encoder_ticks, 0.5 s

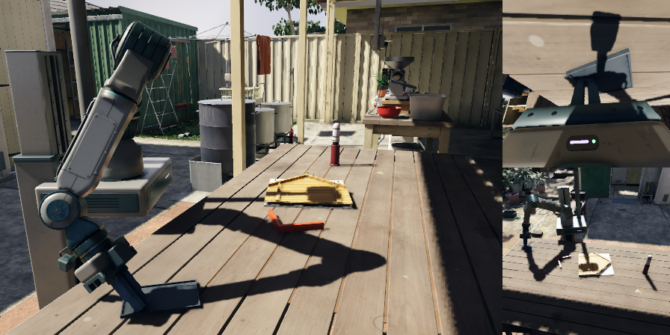R joints 53 57 -36 114 101 62 30, 252 -476 19, 61 -13 -78, 21 98 0, 6. Torso joints 508. Base. Camera 478 -1122 451, -2 97 -25, 100 2 -1
2656,2697,1636,3343,3195,2755,2394,6,508,0,0,2048

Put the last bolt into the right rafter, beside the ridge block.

2611,2624,1609,3384,3149,2731,2391,0,508,0,0,2048
